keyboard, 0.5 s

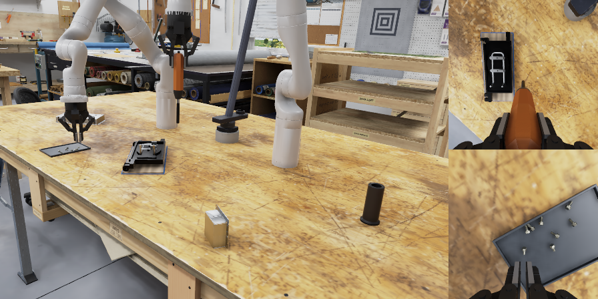R -527 396 1314, 0 100 0, -95 0 -32, 6. L -143 97 1212, 0 100 0, 99 0 11, 32. Camera 1203, 1 31 95, 100 -5 0

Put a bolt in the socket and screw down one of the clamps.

R> f6 s1 z2 L> x32
